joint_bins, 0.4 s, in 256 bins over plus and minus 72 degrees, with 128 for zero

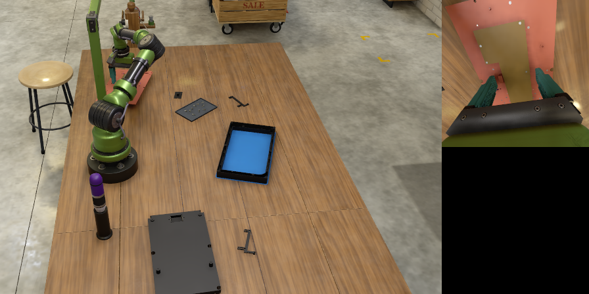R joints -52 67 66 75 -87 91 17, 38 517 804, 1 -2 -100, -96 28 -2, 82. Camera 143 -1389 1902, 13 78 -61, 99 -14 3

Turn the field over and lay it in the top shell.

128 131 128 129 126 127 130 212
